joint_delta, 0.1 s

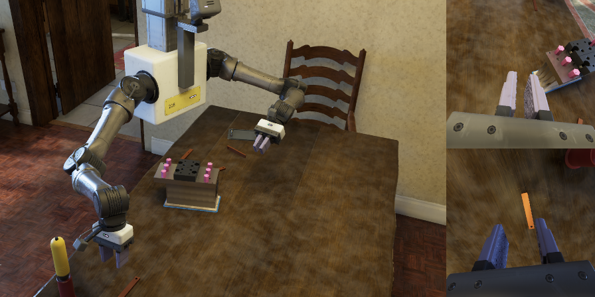R joints 49 62 -19 61 -128 102 60, 507 -697 164, 8 -10 -99, -98 -21 -6, 40. L joints 74 30 -74 104 -84 41 -20, 515 -53 232, 8 -87 -48, -100 -9 0, 15. Torso joints 493. Base. Camera 1276 -1222 1046, -53 67 -51, 77 64 4

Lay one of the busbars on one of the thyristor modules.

R485476485450521492459500
